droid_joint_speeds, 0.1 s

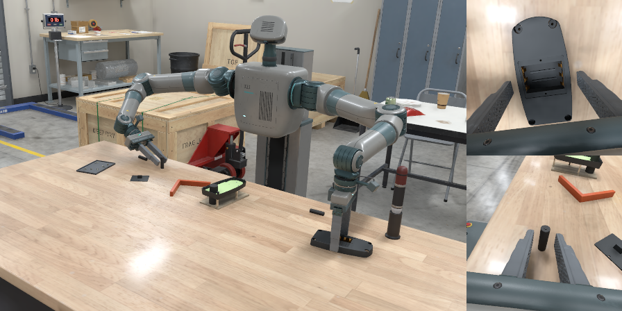R joints 49 80 -74 111 -36 52 -95, 437 -285 32, 0 88 -47, 100 0 0, 36. L joints 91 67 -100 74 -87 81 -74, 604 618 26, 0 0 -100, 99 17 0, 109. Torso joints 583. Camera 1917 1129 730, -78 -54 -31, -58 81 3

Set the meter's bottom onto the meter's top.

[-0.01, -0.01, 0.00, -0.01, 0.02, 0.00, -0.02, 0.72, -0.01, 0.00, 0.00, 0.00, 0.00, -0.01, 0.00, 0.15, 0.000]
